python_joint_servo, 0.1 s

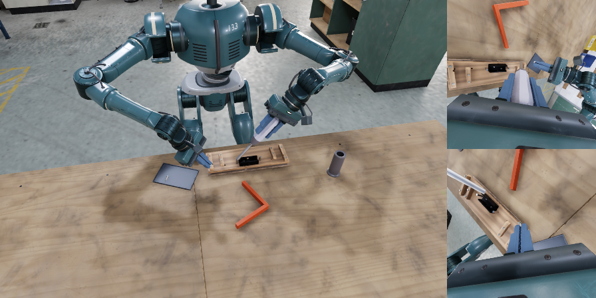R joints 85 44 -100 99 -75 52 -2, 467 -93 89, 1 51 -86, 75 -57 -33, 2. L joints 74 44 -65 98 -77 76 51, 480 95 217, 1 -60 -80, -1 -80 60, 29. Torso joints 348. Base. Camera 1138 -128 819, -70 10 -70, 16 99 -2
right.servo_j([1.481, 0.766, -1.753, 1.725, -1.310, 0.908, -0.035])
right.gripper.move(0.002)
left.servo_j([1.293, 0.767, -1.128, 1.717, -1.343, 1.331, 0.888])
left.gripper.move(0.029)
torso.move(0.348)
base.move(0.000, 0.000, 0.000)

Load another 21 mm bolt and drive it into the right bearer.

right.servo_j([1.428, 0.740, -1.714, 1.696, -1.248, 0.827, -0.369])
right.gripper.move(0.000)
left.servo_j([1.309, 0.766, -1.121, 1.715, -1.332, 1.344, 0.895])
left.gripper.move(0.000)
torso.move(0.340)
